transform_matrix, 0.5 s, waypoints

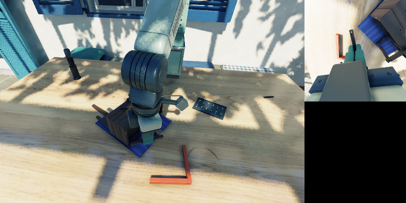R 569 16 136, 0 0 -100, -91 -42 0, 7. Camera 816 61 502, -74 -9 -66, -14 99 1
matrix: 0.415 -0.910 0.002 0.569 -0.910 -0.415 0.004 0.016 -0.002 -0.003 -1.000 0.136; gripper: 0.007

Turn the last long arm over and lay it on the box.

matrix: 0.856 -0.517 0.003 0.548 -0.517 -0.856 0.004 -0.002 0.000 -0.005 -1.000 0.148; gripper: 0.006
